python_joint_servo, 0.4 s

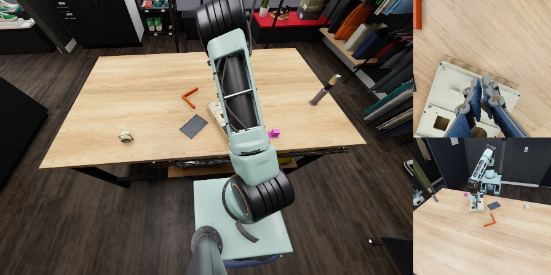R joints -17 49 -27 82 25 55 105, 611 -9 845, 0 0 -100, 85 -52 0, 5. Torso joints 309. Base. Camera -14 129 1428, 50 -5 -87, -9 -100 0
arm.servo_j([-0.288, 0.852, -0.479, 1.428, 0.434, 0.963, 1.826])
arm.gripper.move(0.005)
torso.move(0.309)
base.move(0.000, 0.000, 0.000)

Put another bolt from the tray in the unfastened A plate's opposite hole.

arm.servo_j([-0.287, 0.859, -0.476, 1.429, 0.437, 0.955, 1.824])
arm.gripper.move(0.000)
